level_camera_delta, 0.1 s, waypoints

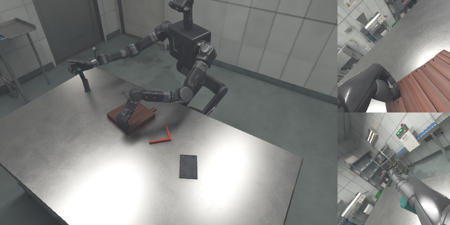R -640 848 1320, -40 13 -91, -91 4 41, 0, tips 64 96 80, 23 81 104, 5 84 111, -13 78 106, -32 68 91. L -269 1005 960, 0 100 0, 72 0 70, 0, tips 15 -37 123, 18 -47 122, 7 -45 70, -10 -42 62, -22 -41 56. Base. Camera 1059, 0 68 73, 100 -1 0

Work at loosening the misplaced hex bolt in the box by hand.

R500500499500500501500t500500500i500499500m500500500r500500500l500499499 L502501496499499501504t501504501i498489503m500500499r500500500l500500499 B500500500
